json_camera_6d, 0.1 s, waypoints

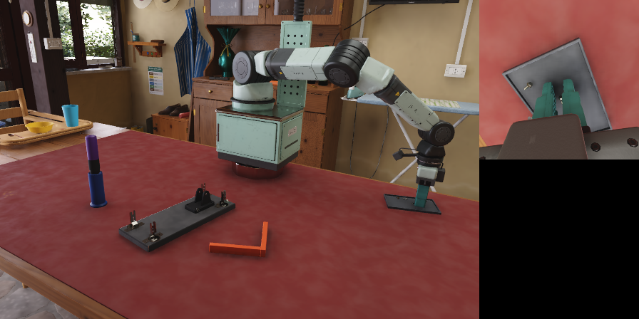R 556 129 1082, -3 94 33, -46 28 -84, 13. Camera 1240, 2 -94 -33
{"arm": {"position": [0.556, 0.129, 1.082], "rotation": [0.886, 0.176, -0.429, -0.463, 0.283, -0.840], "gripper": 0.013}}

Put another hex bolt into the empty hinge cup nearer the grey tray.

{"arm": {"position": [0.556, 0.130, 1.083], "rotation": [0.880, 0.182, -0.439, -0.474, 0.277, -0.836], "gripper": 0.000}}
